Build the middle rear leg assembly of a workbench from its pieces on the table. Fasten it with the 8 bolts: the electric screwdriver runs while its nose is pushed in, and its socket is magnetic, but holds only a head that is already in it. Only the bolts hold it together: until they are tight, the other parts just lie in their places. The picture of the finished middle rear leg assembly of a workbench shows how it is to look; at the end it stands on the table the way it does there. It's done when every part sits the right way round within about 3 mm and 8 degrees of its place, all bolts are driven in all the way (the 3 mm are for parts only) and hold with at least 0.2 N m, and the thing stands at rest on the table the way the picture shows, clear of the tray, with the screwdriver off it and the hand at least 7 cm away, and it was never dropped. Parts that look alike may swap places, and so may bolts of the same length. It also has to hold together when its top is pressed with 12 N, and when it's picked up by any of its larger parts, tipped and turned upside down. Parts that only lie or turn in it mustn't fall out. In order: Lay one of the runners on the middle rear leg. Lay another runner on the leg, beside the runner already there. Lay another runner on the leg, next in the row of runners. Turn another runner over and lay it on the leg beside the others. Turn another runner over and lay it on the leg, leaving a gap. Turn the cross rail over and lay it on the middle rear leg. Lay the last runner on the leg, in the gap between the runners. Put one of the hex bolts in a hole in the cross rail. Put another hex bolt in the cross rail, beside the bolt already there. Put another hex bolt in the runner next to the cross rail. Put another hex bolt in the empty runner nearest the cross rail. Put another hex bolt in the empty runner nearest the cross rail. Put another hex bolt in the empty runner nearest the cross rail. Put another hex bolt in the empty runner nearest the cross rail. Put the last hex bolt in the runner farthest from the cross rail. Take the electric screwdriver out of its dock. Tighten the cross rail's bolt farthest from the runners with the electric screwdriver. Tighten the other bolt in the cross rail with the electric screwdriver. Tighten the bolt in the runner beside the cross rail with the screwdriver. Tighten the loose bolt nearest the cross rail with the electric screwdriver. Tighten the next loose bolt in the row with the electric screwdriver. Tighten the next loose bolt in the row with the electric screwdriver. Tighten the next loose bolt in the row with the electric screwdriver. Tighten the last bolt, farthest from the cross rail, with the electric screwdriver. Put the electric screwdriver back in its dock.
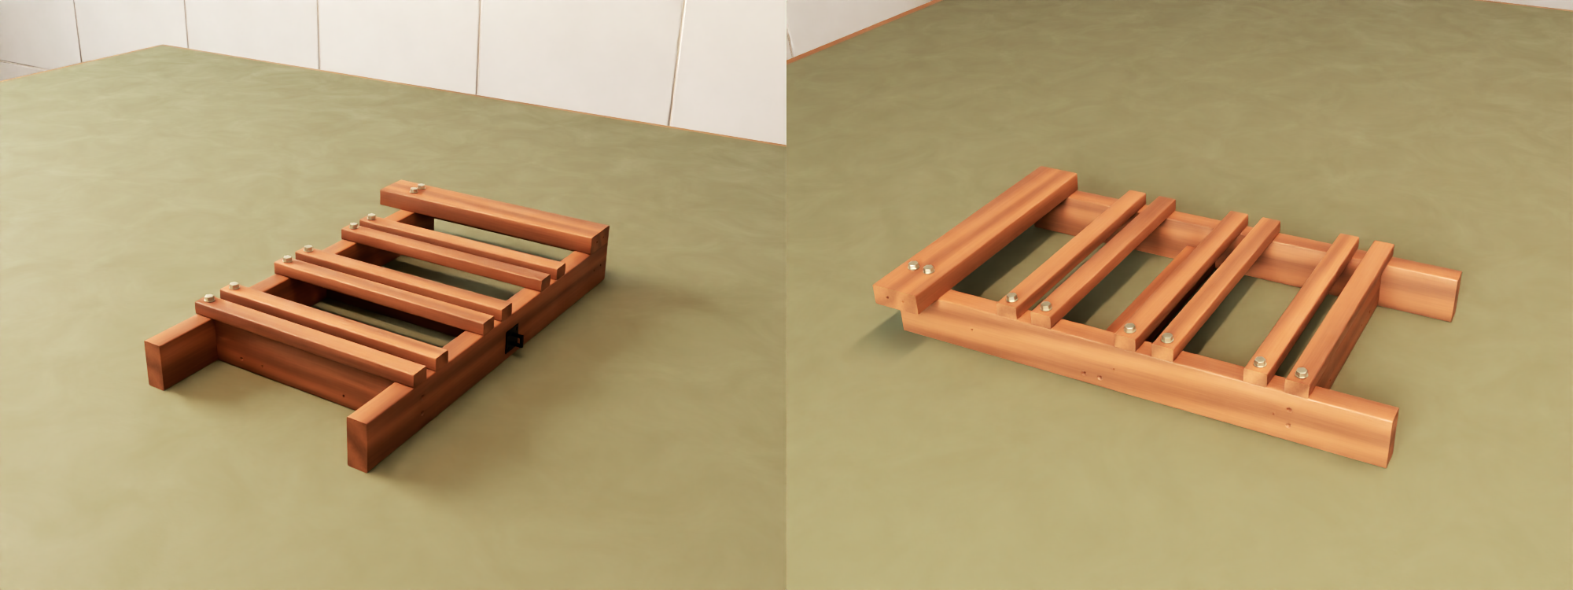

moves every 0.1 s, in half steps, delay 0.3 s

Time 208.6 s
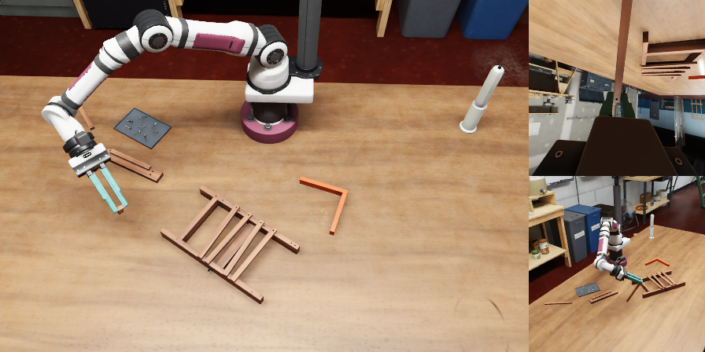C557 R417728380552547429581500559013

R494496509455502469500
R492500511460502472500
R490508513469500478500
R489516517479500485500
R487520518489500492500
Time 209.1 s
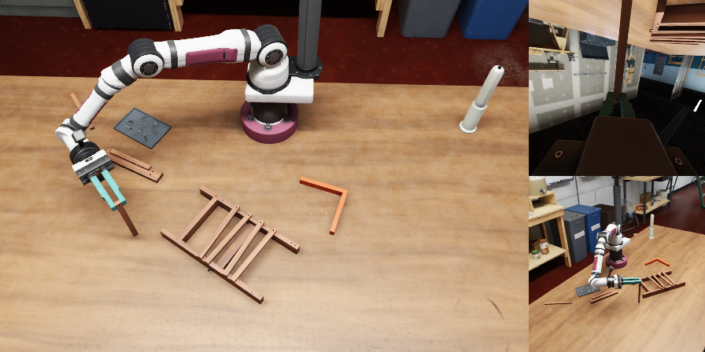C557 R416726381559498419581500559013

R485522524
R482522530
R479520533506500503500
R476518533510500507500
R473516536517500511500
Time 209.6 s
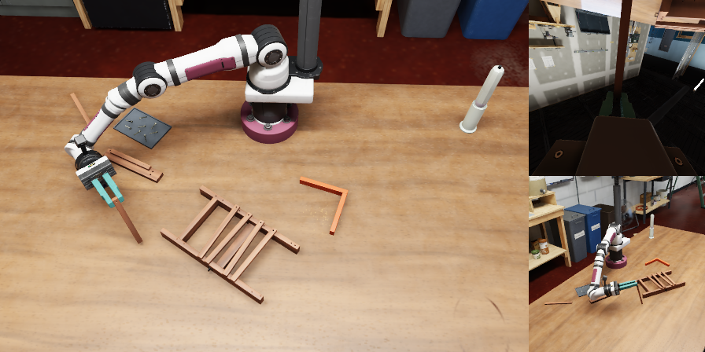C557 R413730386558478421581500559013

R473516536527500518500
R473516536534500525500
R475516534541500529500
R475518534544500532500
R475520537547500535500
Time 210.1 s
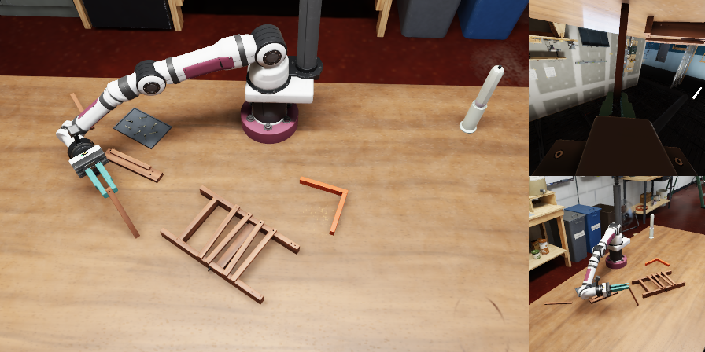C557 R406734395559492420581499559013

R475524537547500535500
R476528536548500534500
R475530534547500532500
R475536534547500532500
R476540533547500535500
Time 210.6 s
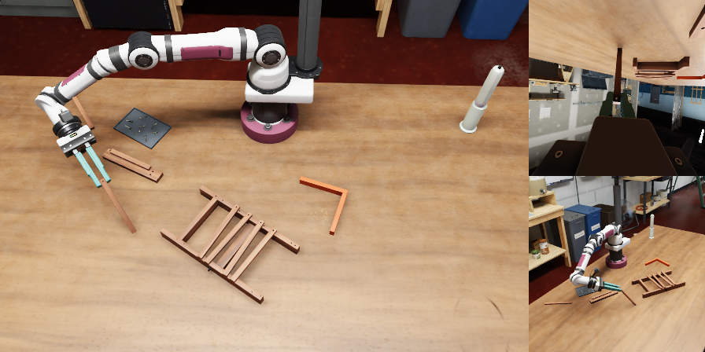C557 R399740405554540426581500559013

R479544530547500535500
R480550528547498532500
R482554524545498531500
R482556521543500531500
R486558520541500529500
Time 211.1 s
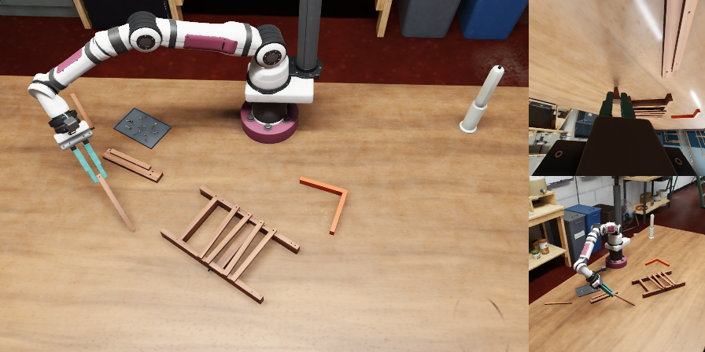C557 R393750414535580452581500558013

R489556517536500527500
R492550511530500521500
R493540507523500517500
R496528504516500513500
R499518504511500508500
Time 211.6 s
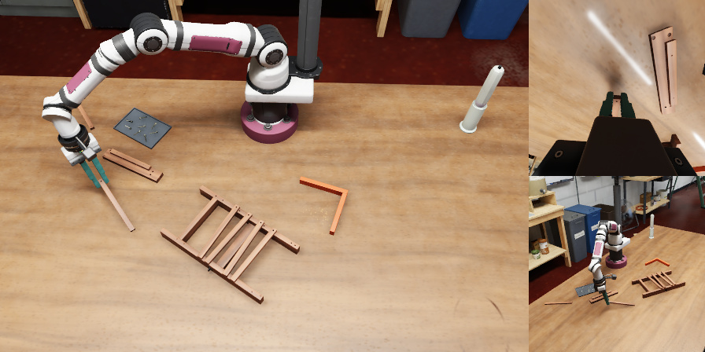C557 R389765419511598485581500559013

R500512503507500504500
hold
hold
R500500500500500500514
R500500500500500500513
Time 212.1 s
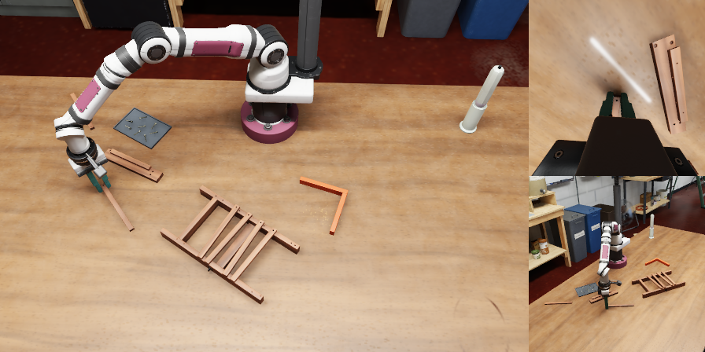C557 R387772421501600499581500558013

hold
hold
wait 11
R500494500
R500484500501500501500
R506472494504500501500
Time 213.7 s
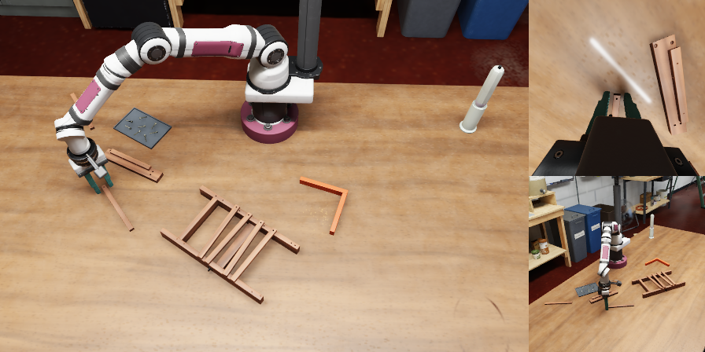C557 R387772421500600499581500558026

R511464483507500504500
R522468469511500508500
R532476456517500511500
R539488443521500513500
R546494436524500515500
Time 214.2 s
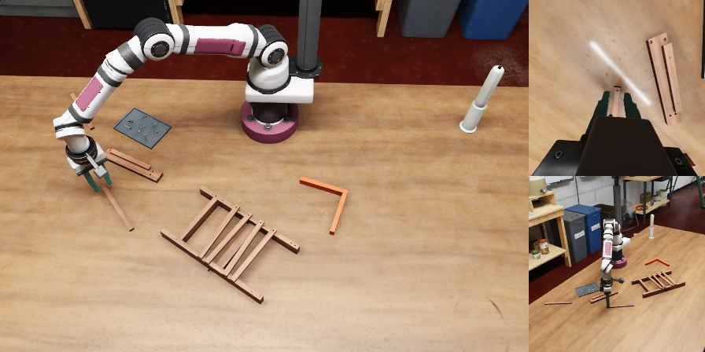C557 R389765418498600503581500558026

R543498439523500517500
R536498449519500515500
R527498464513500510500
R518498479507500504500
R508500489
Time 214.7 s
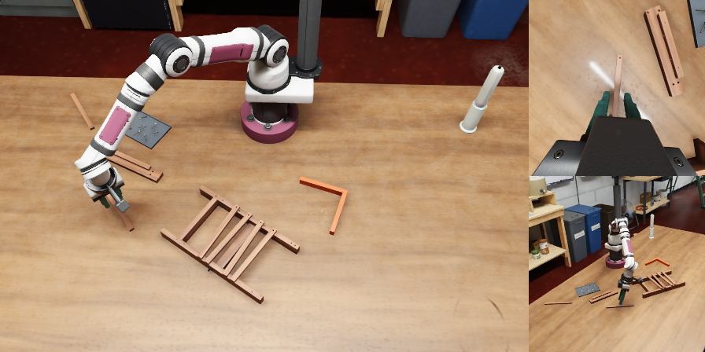C557 R400763403484596523581500558026

hold
R500500500500500500500
hold
hold
hold
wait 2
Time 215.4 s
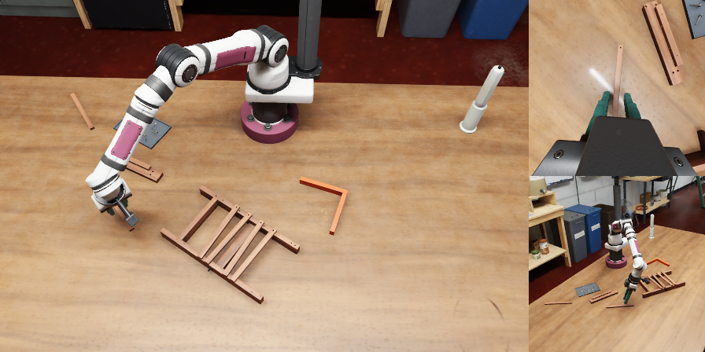C557 R403763399480594527581500558026

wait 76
R500502500
R500506503
R499512504
R496520504
R494524506
R494524509
R494522509
R496516504
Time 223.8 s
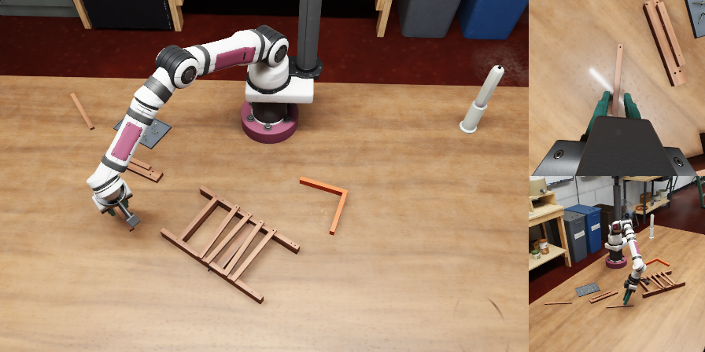C557 R403765400480594527581500558026

R499510501
R500506500
R500504500
hold
hold
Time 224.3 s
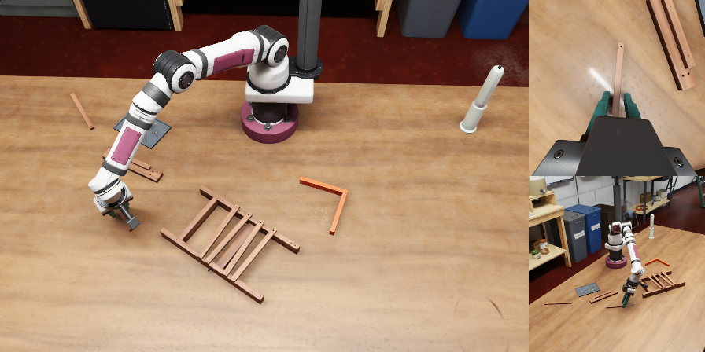C557 R401770401480594527581500558026

R500500500500500500496
hold
hold
R500500500500500500496
hold
R500500500500500500496
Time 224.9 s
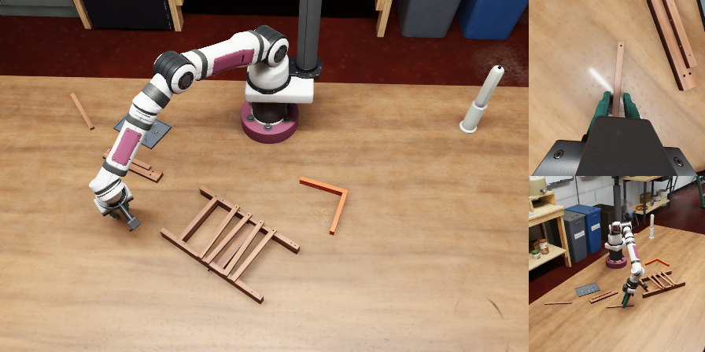C557 R401771401480594527581500558022

hold
R500500500500500500496
hold
hold
hold
